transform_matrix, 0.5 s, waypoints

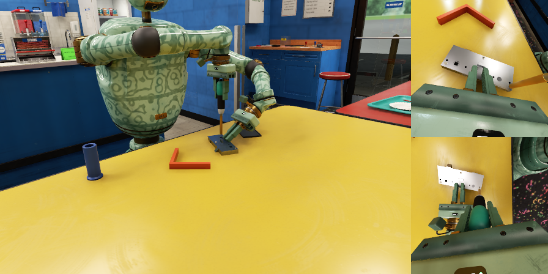R 419 118 175, 0 0 -100, -100 -1 0, 34. L 489 85 31, -20 -76 -61, -97 25 0, 12. Base. Camera 1215 -626 411, -72 60 -35, 65 76 -3
right matrix: 0.010 -1.000 0.000 0.419 -1.000 -0.010 -0.004 0.118 0.004 0.000 -1.000 0.175; gripper: 0.034
left matrix: -0.154 -0.968 -0.196 0.489 -0.594 0.249 -0.765 0.085 0.789 -0.002 -0.614 0.031; gripper: 0.012
base: 0.000 0.000 0.000

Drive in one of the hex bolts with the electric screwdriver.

right matrix: 0.009 -1.000 -0.003 0.420 -1.000 -0.009 -0.004 0.118 0.004 0.003 -1.000 0.170; gripper: 0.025
left matrix: -0.154 -0.968 -0.197 0.490 -0.597 0.250 -0.762 0.085 0.787 0.000 -0.617 0.028
